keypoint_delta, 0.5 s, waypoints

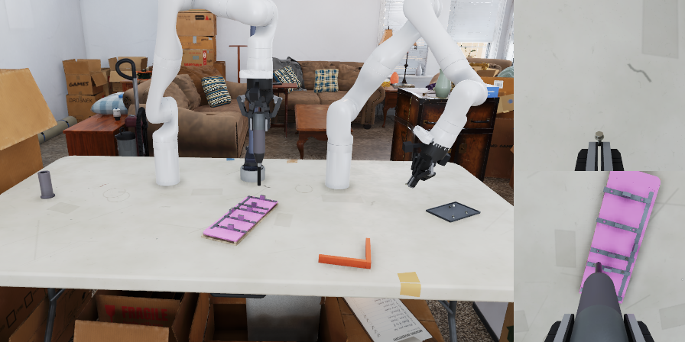R 8 276 1229, 0 100 1, -98 -1 18, 38. L 503 467 1250, -34 92 18, -2 -20 98, 2. Camera 585, 0 33 94, 100 0 0

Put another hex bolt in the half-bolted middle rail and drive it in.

R500498500490500502510500498 L335525449433444533423443543
